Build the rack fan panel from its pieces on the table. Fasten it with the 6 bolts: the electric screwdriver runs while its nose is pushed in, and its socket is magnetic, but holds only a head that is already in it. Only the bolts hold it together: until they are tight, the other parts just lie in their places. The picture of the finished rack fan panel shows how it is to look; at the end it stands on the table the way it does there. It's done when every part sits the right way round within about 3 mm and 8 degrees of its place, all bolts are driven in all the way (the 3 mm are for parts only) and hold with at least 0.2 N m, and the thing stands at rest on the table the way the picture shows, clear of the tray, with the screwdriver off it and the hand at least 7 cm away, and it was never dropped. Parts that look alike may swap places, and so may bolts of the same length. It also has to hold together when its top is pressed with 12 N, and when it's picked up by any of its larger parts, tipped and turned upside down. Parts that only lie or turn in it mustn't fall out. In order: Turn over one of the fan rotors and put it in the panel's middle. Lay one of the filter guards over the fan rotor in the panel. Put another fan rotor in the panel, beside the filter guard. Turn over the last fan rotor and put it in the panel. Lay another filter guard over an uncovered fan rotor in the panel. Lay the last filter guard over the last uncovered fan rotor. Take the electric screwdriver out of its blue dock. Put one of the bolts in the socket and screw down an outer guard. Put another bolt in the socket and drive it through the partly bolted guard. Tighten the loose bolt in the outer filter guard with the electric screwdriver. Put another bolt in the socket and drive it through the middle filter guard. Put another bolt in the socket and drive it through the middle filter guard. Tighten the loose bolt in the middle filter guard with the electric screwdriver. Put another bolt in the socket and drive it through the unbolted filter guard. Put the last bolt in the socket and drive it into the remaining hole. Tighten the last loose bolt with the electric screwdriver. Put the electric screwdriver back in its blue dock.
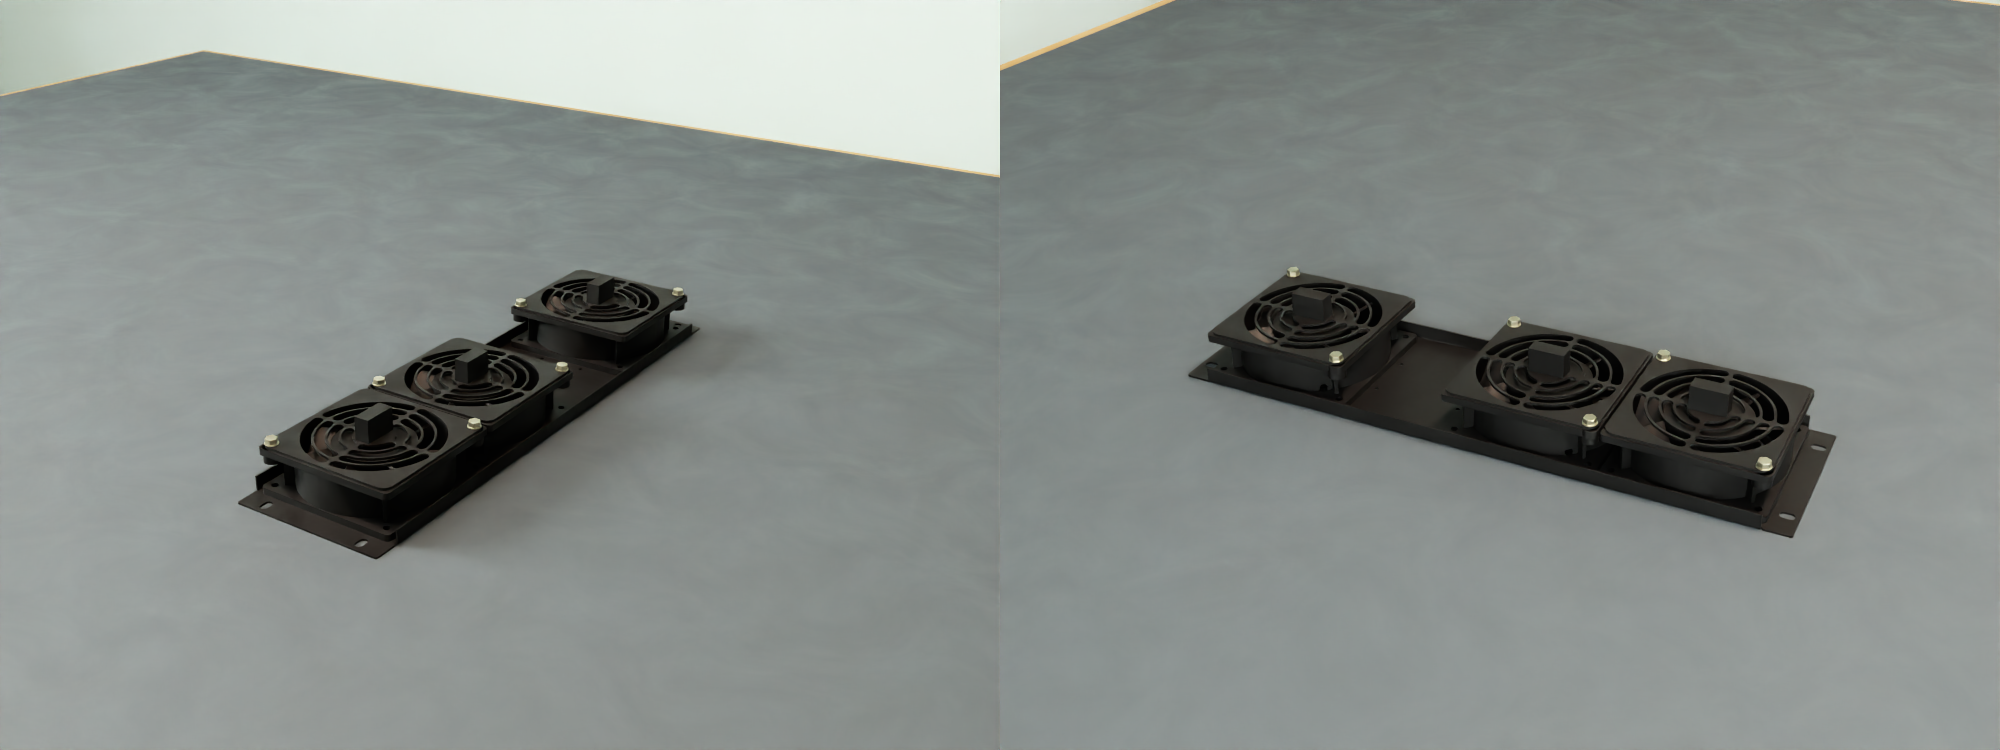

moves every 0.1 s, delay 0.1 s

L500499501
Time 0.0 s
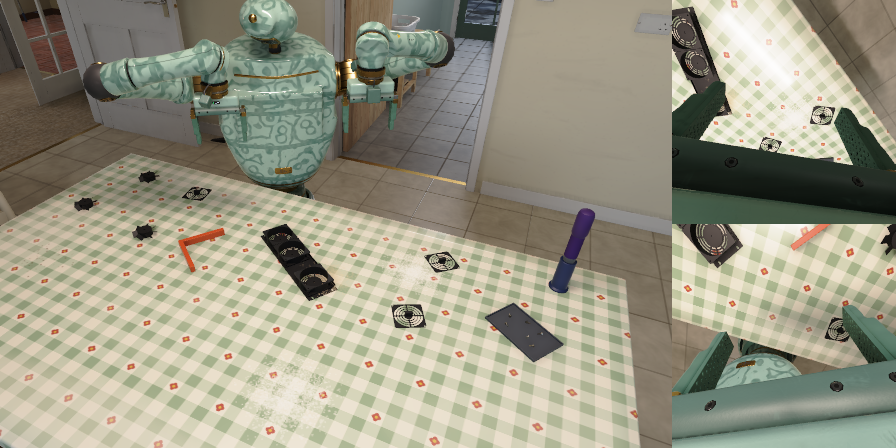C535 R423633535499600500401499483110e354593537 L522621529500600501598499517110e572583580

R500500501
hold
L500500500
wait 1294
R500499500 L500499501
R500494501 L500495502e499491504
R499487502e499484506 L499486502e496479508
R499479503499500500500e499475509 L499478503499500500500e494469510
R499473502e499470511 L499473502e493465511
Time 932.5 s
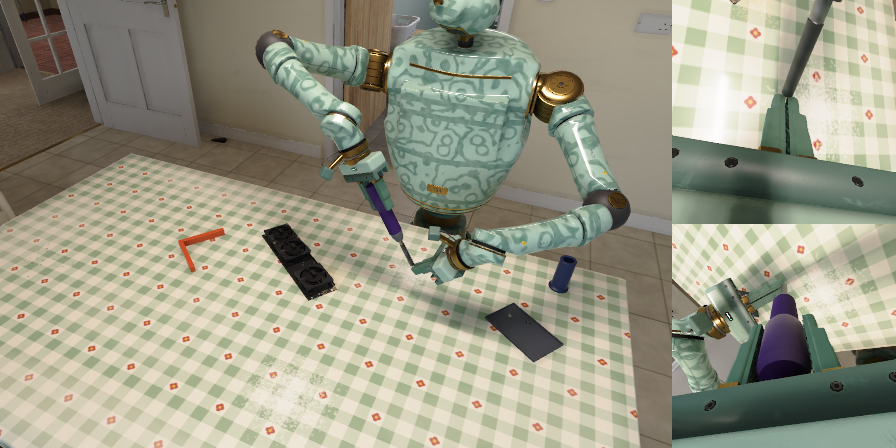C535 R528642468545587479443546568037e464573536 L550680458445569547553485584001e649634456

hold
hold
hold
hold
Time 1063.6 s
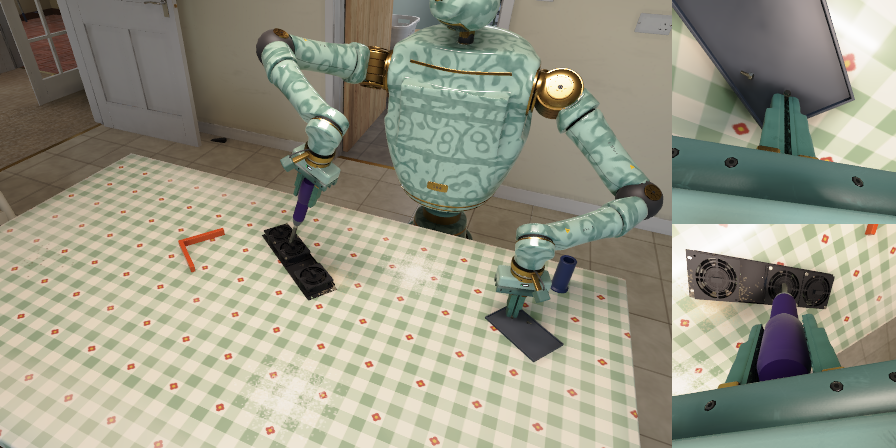C535 R480647491478596516423473558037e460573543 L609701441499600499401499517003e675636469

R486492545489500486500
R488495541490500487500
R491501533493500489500
R495511518496500494500
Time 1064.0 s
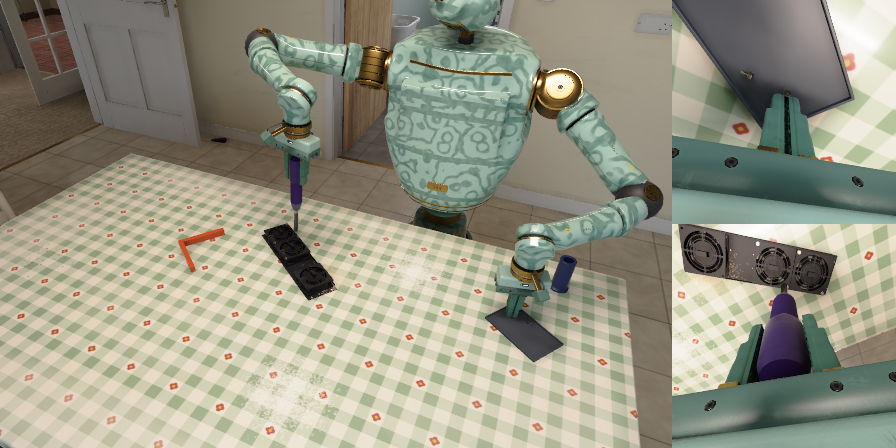C535 R474646509499600500420499560037e451581574 L609701442499600499402499517003e675636469

R498516506
R500512501
R500506500
hold
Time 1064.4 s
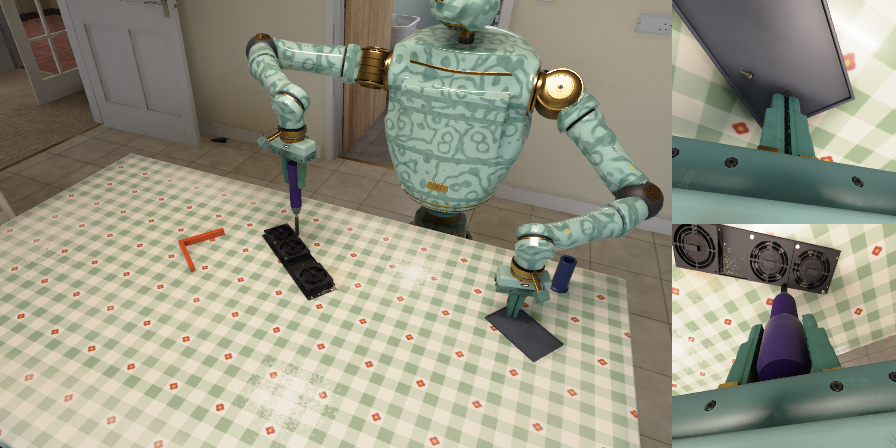C535 R474651509499600500420499560037e451585576 L609701442499600500402499517003e675636469

hold
hold
hold
hold
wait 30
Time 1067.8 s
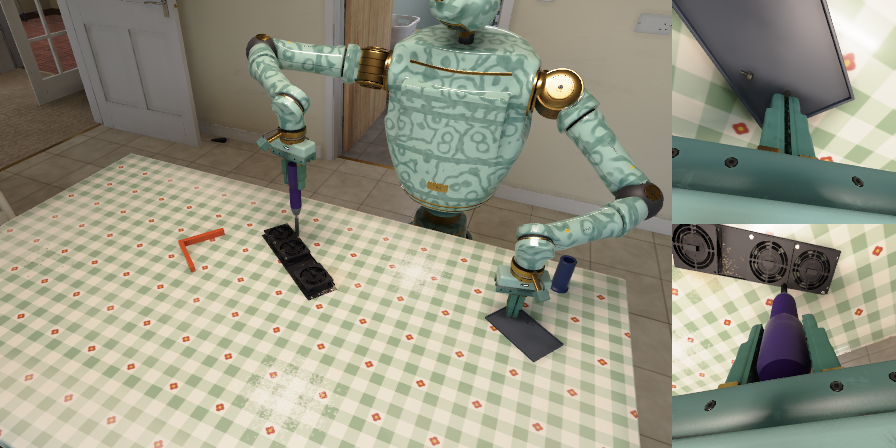C535 R474651509499600500420499560037e451585576 L609701442499600500402499517003e675636469

hold
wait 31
R501499501
R502499501
hold
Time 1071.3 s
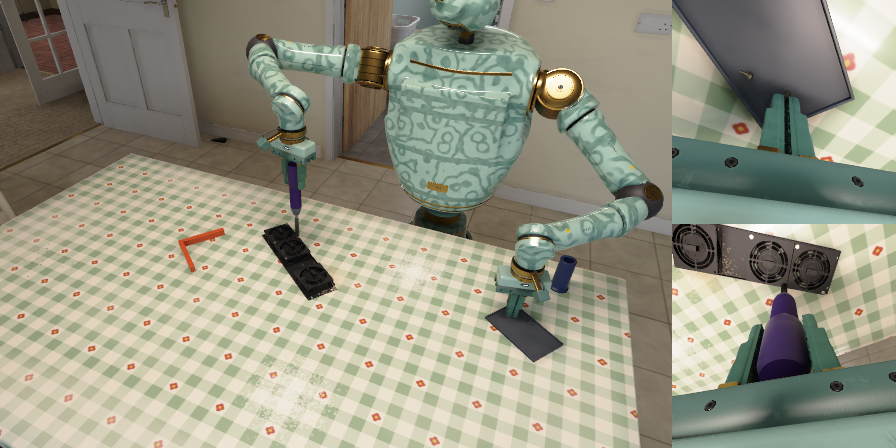C535 R474651509499600500420499560037e451585576 L609701442499600500402499517003e675636469

R501499500
hold
R500500500
R500500500
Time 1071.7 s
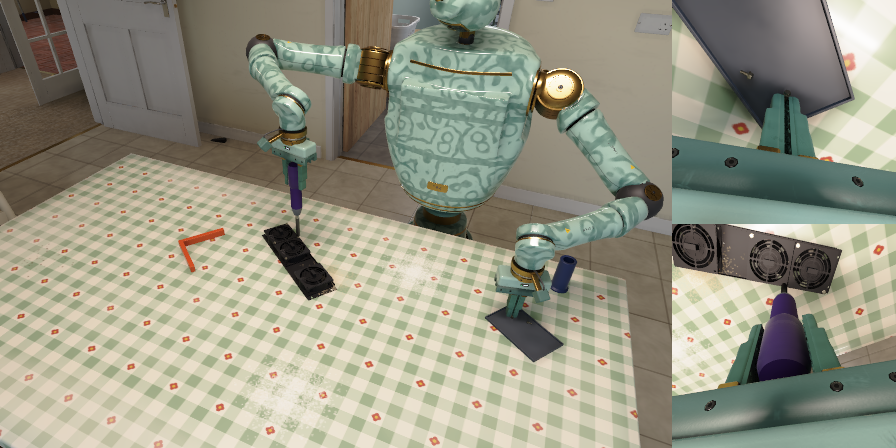C535 R474652509499600500420499560037e451585576 L609701442499600500402499517003e675636469

R500500500
R501500501
R502499501
R501498501
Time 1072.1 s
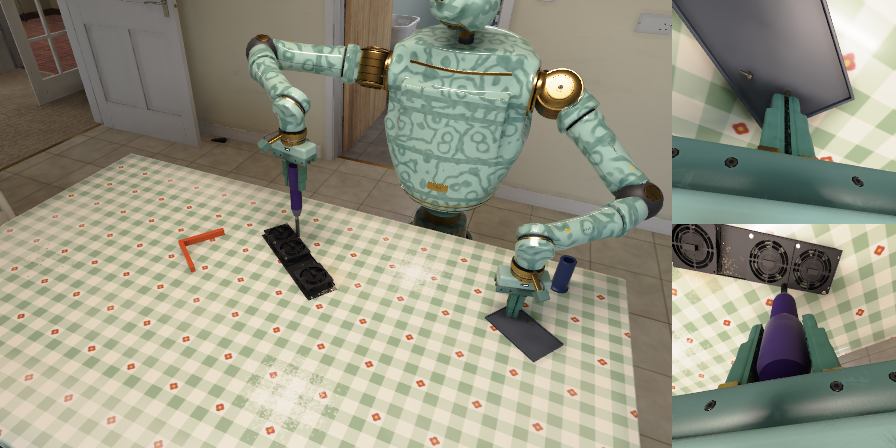C535 R474652509499600499420499560037e451585576 L609701442499600500402499517003e675636469

R498498500500500499500
R499499500
R502499499
R502498500
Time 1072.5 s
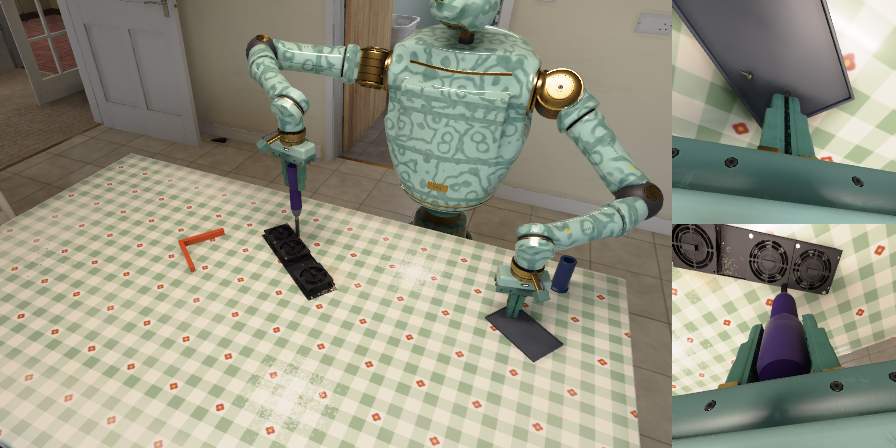C535 R474652509499600500420499560037e451585576 L609701442499600500402499517003e675636469

R501499502
R499499501
R499499499
R500499499
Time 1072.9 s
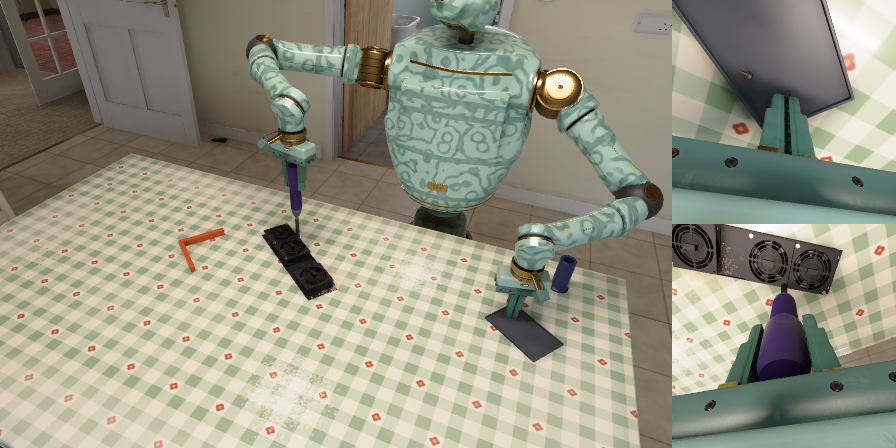C535 R474652509500600500420500560037e450585576 L609701442499600500402499517003e675636469

R502499500
R501499501
R501499501
hold
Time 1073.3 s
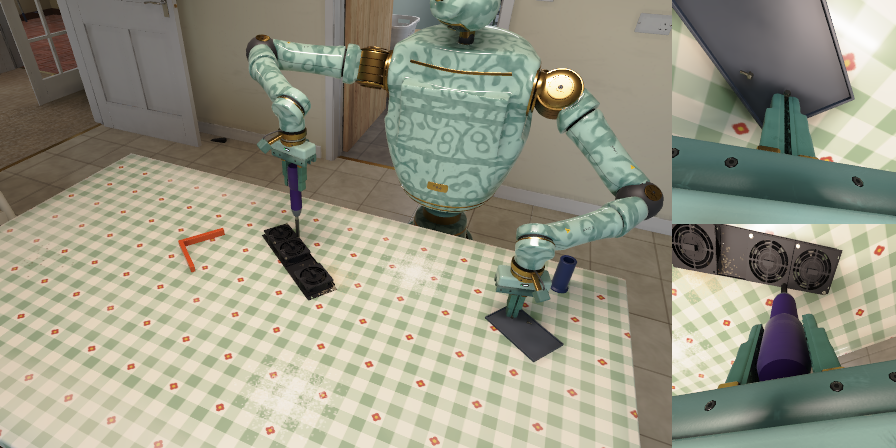C535 R474652509499600500420500560037e450585576 L609701442499600500402499517003e675636469

hold
hold
hold
hold
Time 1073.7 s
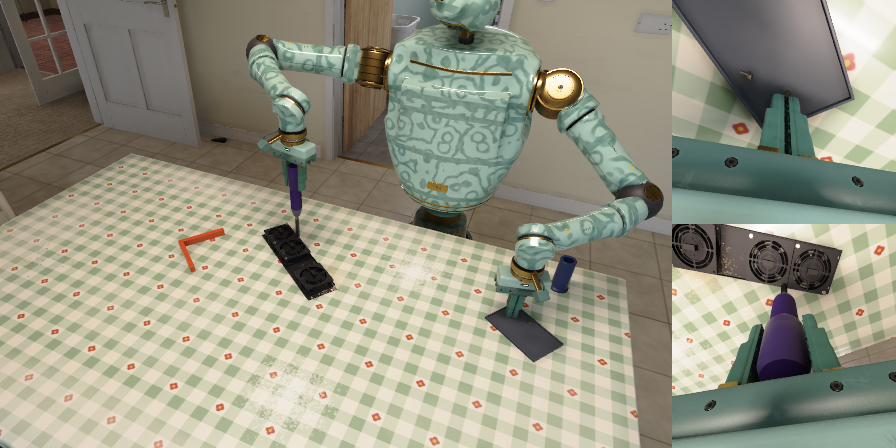C535 R474652509499600500420499560037e450585576 L609701442499600500402499517003e675636469

hold
hold
hold
hold
